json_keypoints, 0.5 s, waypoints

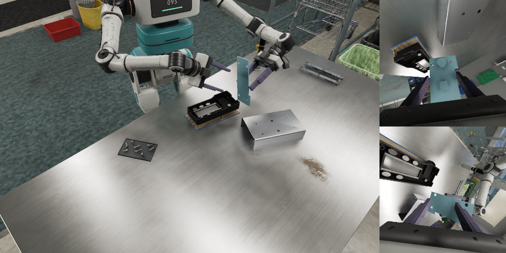R 528 67 988, 0 83 -56, -36 53 77, 78. L 559 166 957, 16 -84 -51, 95 0 31, 86. Base. Camera 1407 -530 1745, -64 32 -70, 44 90 1
{"right": {"points": [527.6, -32.5, 1055.9, 546.1, 40.6, 950.4, 510.4, 92.5, 1026.0]}, "left": {"points": [539.6, 267.2, 1018.2, 609.2, 165.7, 972.8, 508.6, 166.1, 940.6]}, "base": [0.0, 0.0, 0.000]}

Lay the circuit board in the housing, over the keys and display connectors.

{"right": {"points": [528.7, -33.0, 1056.9, 508.1, 61.4, 964.7, 549.7, 98.4, 1068.1]}, "left": {"points": [539.6, 267.9, 1018.3, 605.4, 166.6, 971.7, 512.8, 166.9, 941.8]}, "base": [0.5, 0.0, 0.000]}
